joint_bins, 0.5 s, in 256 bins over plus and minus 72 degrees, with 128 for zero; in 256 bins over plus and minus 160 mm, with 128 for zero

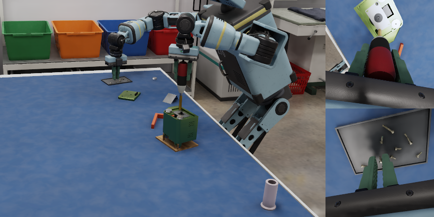R joints 115 41 -101 74 -90 76 -72, 605 -314 32, 0 -1 -100, -96 -27 0, 10. L joints 139 64 -92 88 -82 105 -95, 514 442 272, 0 0 -100, 86 -50 0, 37. Torso joints 370. Base. Camera 1136 2005 807, -31 -88 -37, -95 31 5

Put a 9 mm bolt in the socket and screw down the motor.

128 128 128 128 128 128 128 24 127 128 128 128 128 127 128 0 128 128 128 128
